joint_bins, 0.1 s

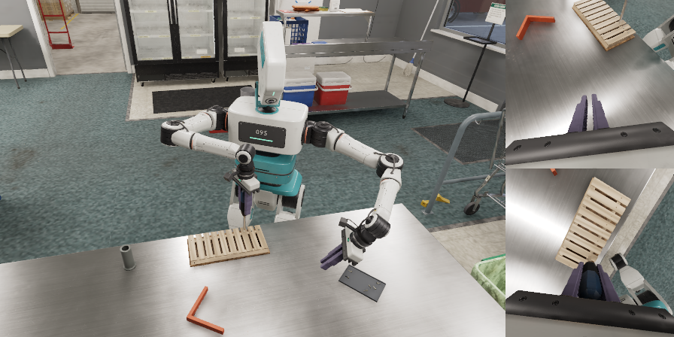R joints 101 15 -95 107 -80 85 131, 365 0 153, 0 0 -100, -64 -77 0, 30. L joints 83 66 -93 77 -59 76 -77, 492 344 89, 1 -52 -86, -99 -13 7, 11. Torso joints 314. Base. Camera 1360 302 1035, -80 -22 -55, -28 96 3

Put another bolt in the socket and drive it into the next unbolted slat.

128 128 128 128 128 128 128 0 131 132 127 128 117 133 129 30 128 128 128 128
